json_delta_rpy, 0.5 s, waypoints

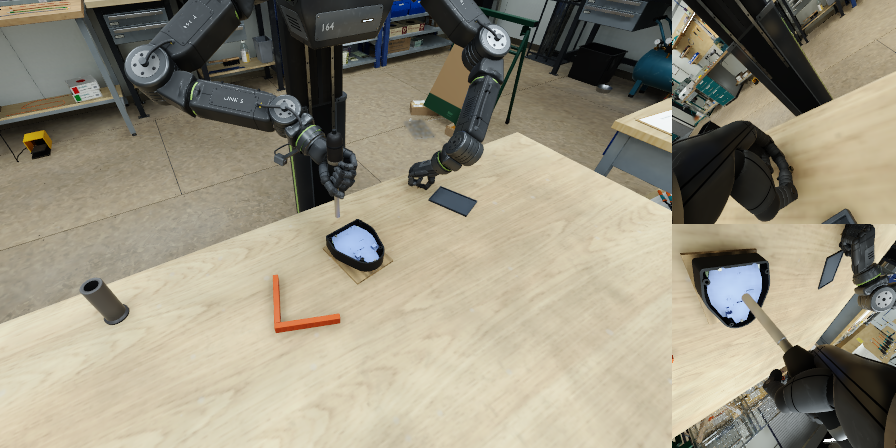R 509 -241 211, 94 -28 -20, 17 88 -44, 0, tips 34 50 88, 16 29 61, 4 29 61, -8 26 59, -20 28 55. L 374 100 -2, -1 0 -100, 90 45 -1, 0, tips 15 -33 89, 16 -44 91, 5 -37 58, -8 -34 52, -17 -33 47. Base. Camera 947 -495 617, -63 34 -70, 49 87 -1

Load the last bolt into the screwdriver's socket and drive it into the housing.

{"right": {"position": {"x": -0.4, "y": 0.1, "z": 0.3}, "rotation": {"roll": 0.1, "pitch": 0.2, "yaw": 0.0}, "thumb": {"thumb_x": -5.2, "thumb_y": 12.2, "thumb_z": -6.3}, "index": {"index_x": -0.6, "index_y": 7.0, "index_z": -19.0}, "middle": {"middle_x": 1.2, "middle_y": 5.7, "middle_z": -19.6}, "ring": {"ring_x": -0.1, "ring_y": 7.8, "ring_z": -20.7}, "little": {"little_x": 1.0, "little_y": 4.9, "little_z": -17.0}}, "left": {"position": {"x": -0.3, "y": 0.4, "z": 20.5}, "thumb": {"thumb_x": 0.6, "thumb_y": -1.6, "thumb_z": -0.5}, "index": {"index_x": 0.5, "index_y": 2.5, "index_z": -1.6}, "middle": {"middle_x": 0.0, "middle_y": 0.0, "middle_z": -3.0}, "ring": {"ring_x": 0.1, "ring_y": -0.9, "ring_z": -3.8}, "little": {"little_x": 0.0, "little_y": -1.0, "little_z": -2.1}}}
